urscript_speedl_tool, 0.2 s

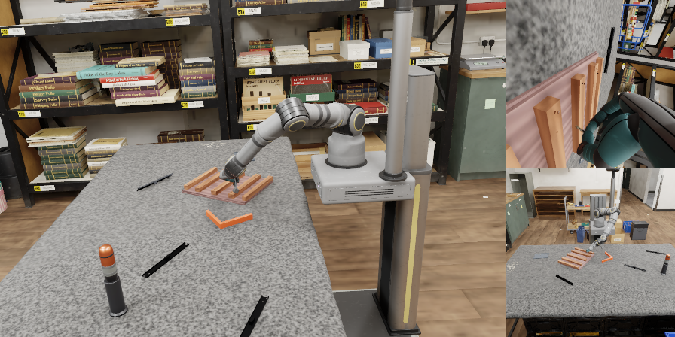R -116 674 1605, 39 64 66, -86 0 50, 0, tips 15 33 90, 16 44 91, 6 37 58. Base. Camera 743, -2 36 93, 100 6 0

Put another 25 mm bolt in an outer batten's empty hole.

speedl(in_tool([0.000, 0.000, 0.000, 0.00, 0.00, 0.00]), a=5)
rq_move(255)
set_thumb([0.000, 0.000, 0.000])
set_index([0.000, 0.000, 0.000])
set_middle([0.000, 0.000, 0.000])
set_base([0.019, 0.076, 0.00])
